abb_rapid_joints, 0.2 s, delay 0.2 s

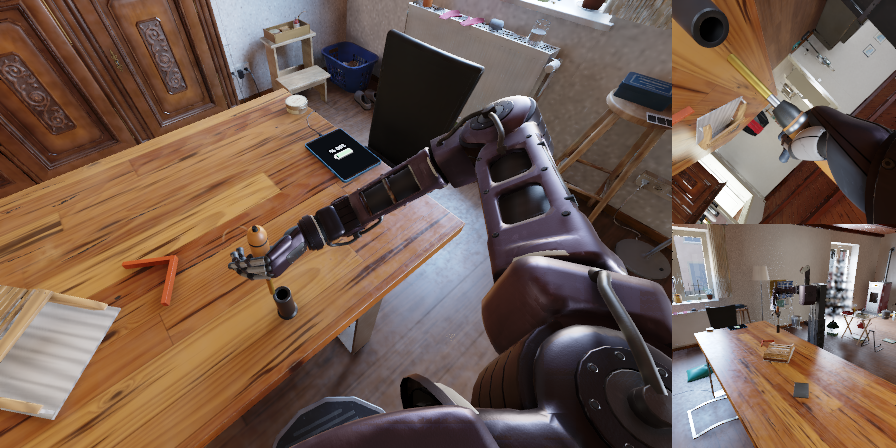R joints 87 42 -131 104 -144 -38 113, 433 8 233, 58 81 -6, -81 57 -16, 0, tips 16 58 95, 18 63 105, 4 36 101, -10 50 101, -23 74 92. Torso joints 732. Base. Head -24 53. Camera 115 -37 685, 55 -24 -80, -41 -91 -1
MoveAbsJ [86.6,42.1,-130.7,103.7,-143.8,-38.0,112.8], vmax, fine, tool0;
g_MoveTo 0.0;
Set_thumb [15.8,57.7,94.9];
Set_index [17.5,63.3,105.3];
Set_middle [4.4,36.0,101.4];
Set_ring [-10.1,50.3,100.8];
Set_little [-22.9,73.5,92.2];
Set_torso [731.9];
Set_base [0.0,0.0,0.0];
Set_head [-24.0,53.1];

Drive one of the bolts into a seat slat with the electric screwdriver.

MoveAbsJ [86.8,41.8,-130.7,103.8,-143.6,-37.5,113.1], vmax, fine, tool0;
Set_thumb [18.5,79.6,76.4];
Set_index [17.6,55.2,105.2];
Set_middle [4.0,30.7,98.6];
Set_ring [-10.2,50.1,100.7];
Set_little [-21.9,73.5,92.2];
Set_base [35.4,57.6,5.3];
